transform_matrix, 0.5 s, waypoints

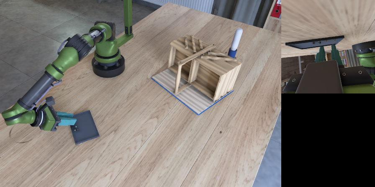R 129 -380 797, 27 74 -61, -94 35 0, 20. Camera 708 -728 1533, -41 59 -69, 82 57 1
matrix: -0.217 -0.937 0.273 0.129 -0.575 0.349 0.740 -0.380 -0.789 0.004 -0.615 0.797; gripper: 0.020

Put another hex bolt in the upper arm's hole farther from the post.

matrix: -0.217 -0.938 0.272 0.132 -0.575 0.348 0.741 -0.373 -0.789 0.005 -0.614 0.790; gripper: 0.008
